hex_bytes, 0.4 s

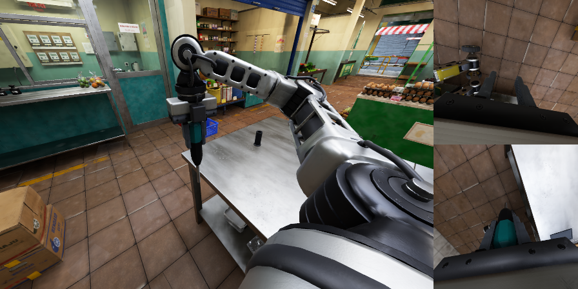R -60 216 351, -1 100 1, 88 0 47, 32. L -437 365 -36, 0 100 0, -62 0 78, 40. Base. Head -47 33. Camera 1295, 0 54 84, 100 0 0

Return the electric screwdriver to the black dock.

7DD8587FD803801821FF57BE8447FC80180281FA2ED3B7CC706800800
